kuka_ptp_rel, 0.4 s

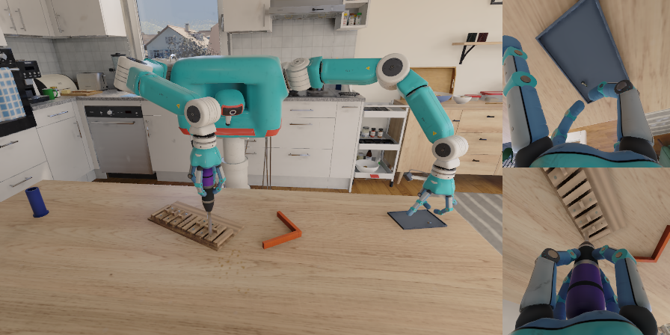R joints 97 13 -93 64 102 -75 -13, 493 21 182, 2 -3 -100, 17 98 -2, 29, tips 0 -21 123, 21 0 122, 0 22 122, -22 0 122. L joints 69 85 -129 62 -37 42 170, 328 707 49, 0 0 -100, -90 -44 0, 13, tips 0 13 111, 96 0 109, 0 -13 111, -95 0 110. Torso joints 476. Base. Camera 1140 234 535, -91 -12 -40, -13 99 -2

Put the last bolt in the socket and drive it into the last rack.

R: PTP_REL {A1 -0.35, A2 -0.29, A3 -0.04, A4 -0.38, A5 -0.24, A6 0.14, A7 -0.11}
R: GRIP(14.1)
L: PTP_REL {A1 -0.04, A2 -0.08, A3 0.03, A4 -0.12, A5 0.04, A6 0.06, A7 -0.02}
L: GRIP(13.3)
